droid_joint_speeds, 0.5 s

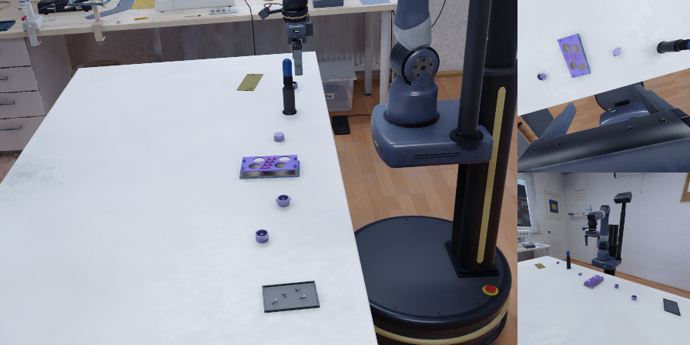R joints -13 7 93 0 79 13, 394 76 274, 0 0 -100, 0 -100 0, 110. Torso joints 430. Base. Camera 443 1707 900, 4 -86 -51, -100 -1 -8

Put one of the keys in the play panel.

[-0.34, 0.30, 0.02, 0.01, -0.32, 0.25, 0.47, 0.000, 0.000, 0.000, 0.000]
